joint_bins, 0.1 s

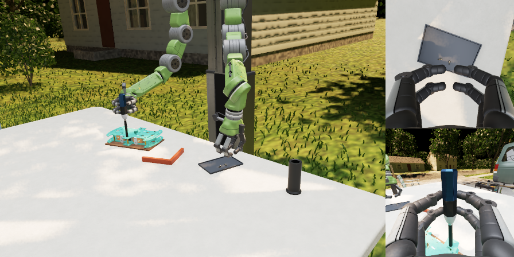R joints 3 -7 26 53 122 -68 -4, 574 -12 182, 60 80 2, 80 -60 1, 21, tips 19 -18 145, 18 19 145, -18 18 145, -18 -18 144. L joints 42 6 54 18 38 -101 -9, 435 475 57, 1 -16 -99, -100 -4 0, 13, tips 18 14 131, 18 -15 131, -18 -14 131, -18 14 131. Torso joints 797. Base. Camera 1262 1208 550, -63 -70 -33, -73 68 -5

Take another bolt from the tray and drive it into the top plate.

128 128 128 128 128 128 128 12 128 128 128 128 128 128 128 128 128 128 128 128 128 128 128 128 128 128 128 26 128 128 128 128 128 128 128 128 128 128 128 128 128 128 128 128
